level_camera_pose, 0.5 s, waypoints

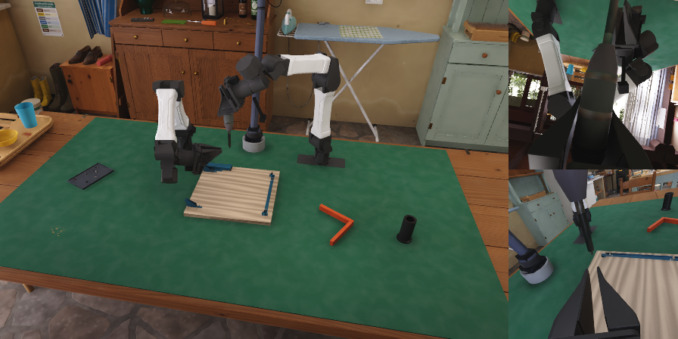R -130 765 1200, 95 23 23, 23 1 -97, 12. L -111 614 1211, -86 48 18, -19 1 -98, 35. Camera 916, 0 58 82, 100 0 0
R467691550595523523523501403012 L472654553414548518481501402035

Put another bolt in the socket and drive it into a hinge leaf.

R444711550579560511514500401012 L462675559407533484516497401025
